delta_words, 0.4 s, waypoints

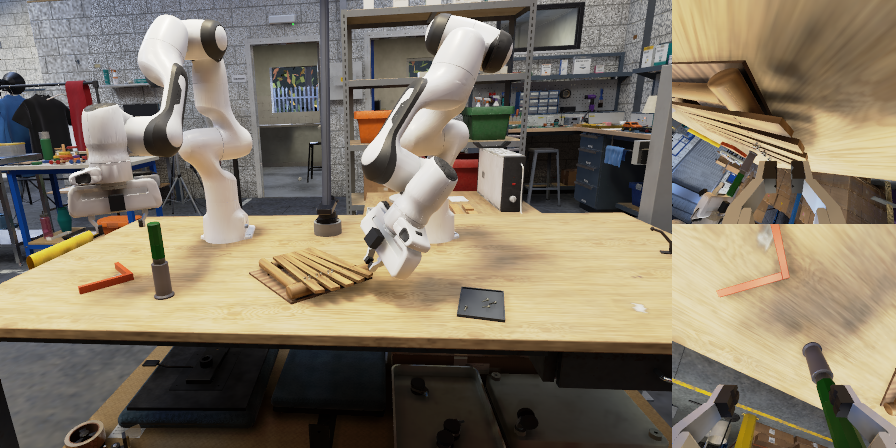R -537 257 1000, 0 100 -1, 88 0 47, 80. L 72 358 951, -57 81 16, 32 39 -86, 12. Camera 436, -1 26 96, 100 4 0

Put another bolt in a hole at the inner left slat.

R right 0 tipaway 0 L right 51 down 3 near 15 tipaway 14 ccw 25 tipright 2
